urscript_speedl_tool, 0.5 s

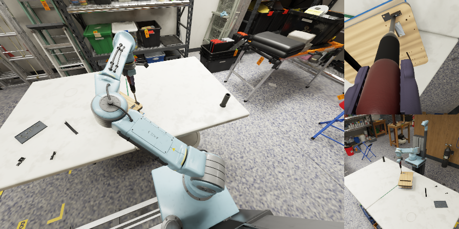R -225 397 548, -6 100 -7, 69 -1 -72, 34. Base. Camera 671, 0 78 62, 100 0 0

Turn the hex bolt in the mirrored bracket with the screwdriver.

speedl(in_tool([0.003, -0.001, 0.000, 0.01, 0.00, -0.22]), a=5)
rq_move(170)
set_base([0.000, 0.000, 0.000])
